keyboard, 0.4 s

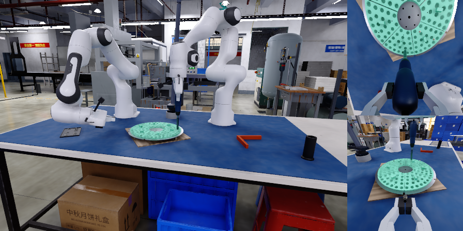R -318 277 1009, 95 17 26, 26 0 -97, 2. L 25 169 1057, 1 100 0, -3 0 100, 36. Camera 380, 0 24 97, 100 -1 0

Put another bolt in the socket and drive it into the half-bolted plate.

R> x2 L> a16 r30 s3 x10
